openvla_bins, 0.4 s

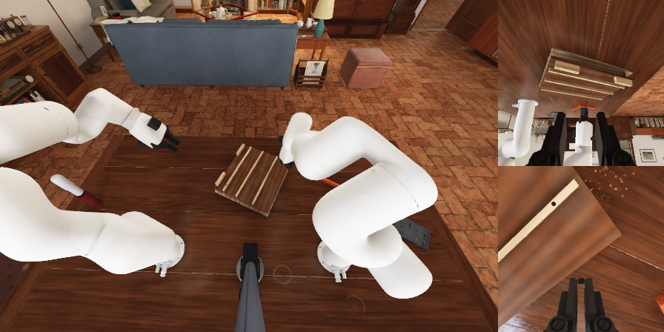R 191 -10 861, 3 56 83, 91 -35 21, 7. L -312 -90 744, 64 47 61, 3 -81 59, 30. Camera 799, 0 -59 -81

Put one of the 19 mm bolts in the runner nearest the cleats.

58 132 117 149 102 112 21 128 128 128 128 128 128 85
